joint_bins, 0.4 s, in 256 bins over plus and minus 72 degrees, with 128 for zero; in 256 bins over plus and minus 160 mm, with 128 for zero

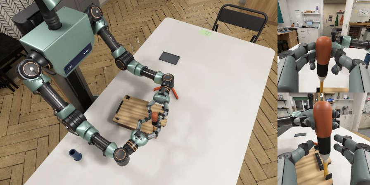R joints 38 8 55 95 -84 2, 654 -85 211, 19 98 -2, 98 -19 3, 44, tips 0 -31 145, 12 30 147, -12 30 146. L joints 40 -9 57 84 -76 7, 654 -70 258, 16 -99 3, -99 -16 -2, 27, tips 0 22 145, 12 -23 146, -12 -23 146. Torso joints 671. Base. Camera 831 -444 1088, -32 46 -83, 86 51 -5

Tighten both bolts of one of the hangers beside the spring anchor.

129 128 126 128 128 127 66 128 132 128 128 122 128 128 123 128 128 128 126 128 128 127 26 128 128 128 128 128 128 128 128 128 128 128 128 128
